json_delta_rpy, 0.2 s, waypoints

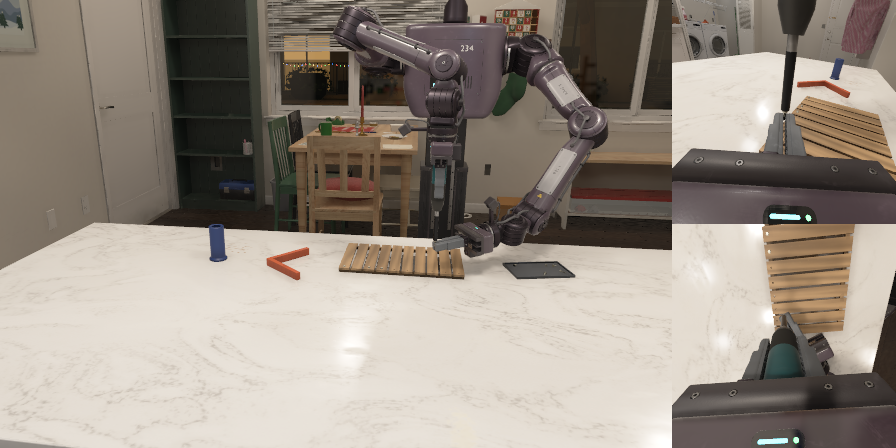R 526 -36 974, 0 0 -100, -100 0 0, 33. L 522 -29 834, 42 -90 -11, -91 -42 0, 2. Base. Camera 1772 -85 1273, -94 -15 -30, -16 99 0

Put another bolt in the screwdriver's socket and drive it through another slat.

{"right": {"position": {"x": -0.1, "y": 0.4, "z": -4.3}, "rotation": {"roll": 0.0, "pitch": 0.1, "yaw": 0.0}, "grip": 0.00}, "left": {"position": {"x": 0.5, "y": -0.5, "z": 2.3}, "rotation": {"roll": -0.4, "pitch": -0.2, "yaw": 0.0}, "grip": 0.04}, "base": {"forward": 0.0, "left": -0.2, "turn_left": 0.0}}
